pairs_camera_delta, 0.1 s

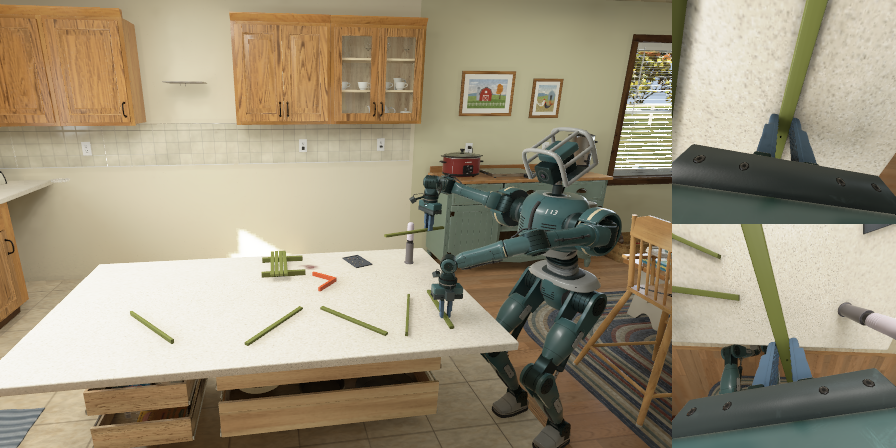R 421 15 1898, 0 96 29, -41 -27 87, 17. L 421 348 1611, 0 96 28, 100 -2 6, 17. Base. Camera 1568, 0 -96 -29

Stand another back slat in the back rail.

R: position x=+0 y=+0 z=+0 rotation rx=+0.0 ry=+0.0 rz=+0.1 grip=-17 | L: position x=+0 y=-2 z=-1 rotation rx=+0.1 ry=-0.1 rz=+0.0 grip=-16 | base forward=+0 left=+0 turn_left=+0.0
